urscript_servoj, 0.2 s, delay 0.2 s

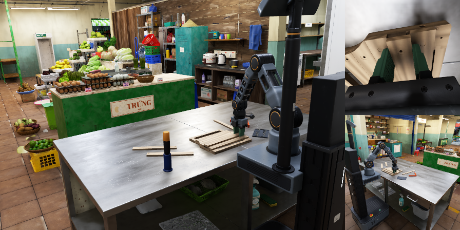R joints 15 34 115 -1 30 -105, 458 -110 803, 1 -2 -100, -100 -3 -1, 34. Torso joints 455. Base. Camera -700 1111 1415, 81 -51 -28, -54 -84 -4
servoj([0.2647, 0.5881, 2.0033, -0.0260, 0.5315, -1.8369])
rq_move(163)
set_torso([0.455])
set_base([0.000, 0.000, 0.0000])

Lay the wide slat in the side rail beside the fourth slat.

servoj([0.2665, 0.5743, 2.0149, -0.0201, 0.5217, -1.8443])
rq_move(255)
set_base([0.000, 0.000, -0.0003])
